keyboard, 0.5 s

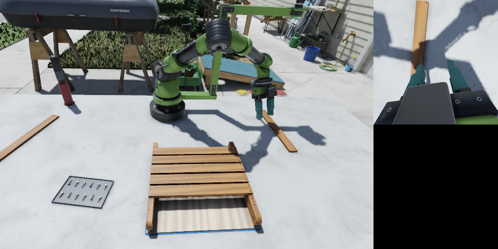R 366 479 743, 18 91 -37, -92 2 -40, 50. Camera 551, 3 60 80, 100 -5 0

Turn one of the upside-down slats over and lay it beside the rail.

> d37 f25 w97 k5 e13
